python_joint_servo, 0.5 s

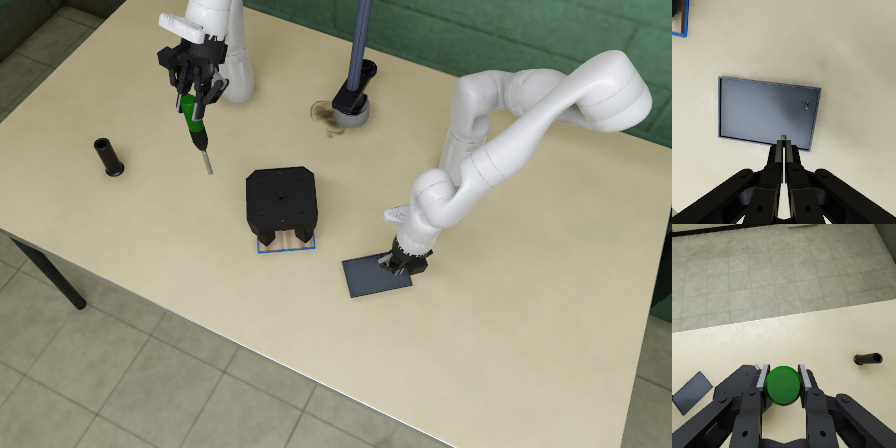R joints 13 0 -30 97 28 64 119, 445 -140 1167, 53 -7 -85, -16 -99 -1, 31. L joints -43 46 -59 120 47 42 91, 420 308 831, 0 -15 -99, -70 71 -10, 2. Camera 1017 433 1987, -47 -22 -85, -43 90 1
right.servo_j([0.234, 0.006, -0.525, 1.688, 0.481, 1.125, 2.082])
right.gripper.move(0.031)
left.servo_j([-0.749, 0.803, -1.028, 2.087, 0.825, 0.738, 1.589])
left.gripper.move(0.002)

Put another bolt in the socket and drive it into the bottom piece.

right.servo_j([0.547, 0.302, -0.631, 1.340, 0.724, 1.451, 1.715])
right.gripper.move(0.000)
left.servo_j([-1.044, 1.109, -1.213, 2.001, 0.513, 0.725, 1.717])
left.gripper.move(0.000)
